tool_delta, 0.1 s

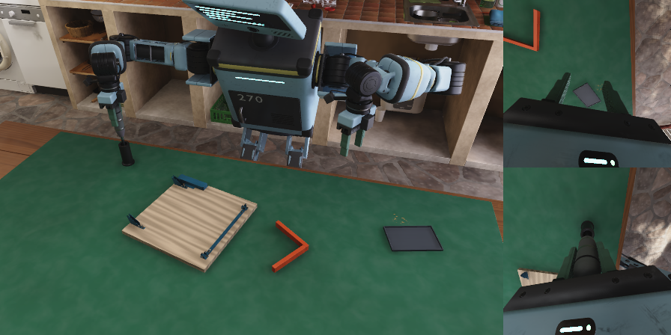R -483 701 1209, -3 100 1, 10 -1 99, 35. L 277 638 934, 0 100 -1, 72 1 69, 60. Base. Camera 889, -1 60 80, 100 1 0

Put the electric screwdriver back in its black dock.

R498500518500500500490 L500500500 B500500500
